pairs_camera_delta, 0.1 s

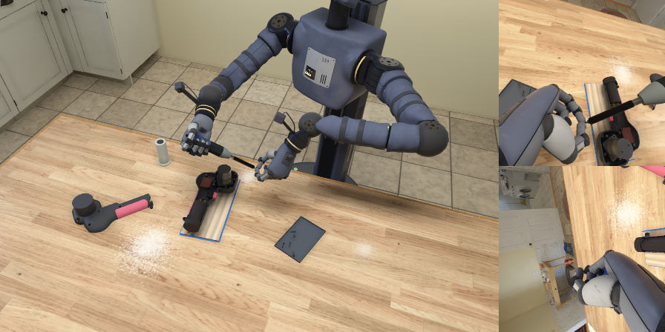R -145 -45 1035, 23 48 -84, -58 76 28, 0, tips 36 65 102, 20 39 68, 5 37 69, -9 32 67, -21 29 65. L 20 14 1187, -67 22 71, 14 -91 40, 0, tips 16 -39 106, 19 -50 108, 6 -45 63, -11 -43 56, -22 -42 51. Base. Camera 1016, 0 -71 -70

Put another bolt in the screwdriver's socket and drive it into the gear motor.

R: position x=+0 y=-1 z=+0 rotation rx=+0.4 ry=+0.5 rz=-0.3 thumb thumb_x=-2 thumb_y=+7 thumb_z=-5 index index_x=+0 index_y=+6 index_z=-14 middle middle_x=-1 middle_y=+7 middle_z=-16 ring ring_x=-1 ring_y=+7 ring_z=-21 little little_x=-1 little_y=+11 little_z=-15 | L: position x=-1 y=-1 z=-1 rotation rx=-2.0 ry=-0.7 rz=-0.7 thumb thumb_x=+3 thumb_y=-13 thumb_z=-8 index index_x=+3 index_y=+13 index_z=-10 middle middle_x=+0 middle_y=+0 middle_z=+0 ring ring_x=+0 ring_y=+0 ring_z=+0 little little_x=+0 little_y=+0 little_z=+0 | base forward=+0 left=+0 turn_left=+0.0
